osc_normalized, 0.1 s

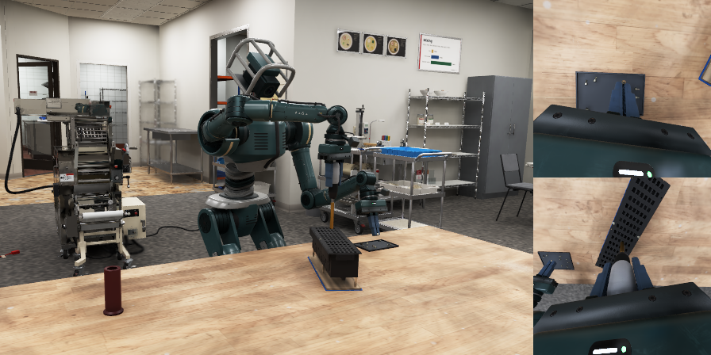R 560 -162 283, 0 -1 -100, 0 -100 1, 35. L 521 161 59, 39 -20 -90, -43 -90 1, 2. Base. Camera 1454 -1353 502, -70 70 -14, 71 71 2

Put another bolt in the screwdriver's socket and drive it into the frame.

[-0.004, 0.130, 0.025, 0.000, 0.000, 0.000, 1.00, 0.018, -0.098, 0.056, -0.090, -0.175, -0.019, 0.92, 0.000, 0.000, 0.000]
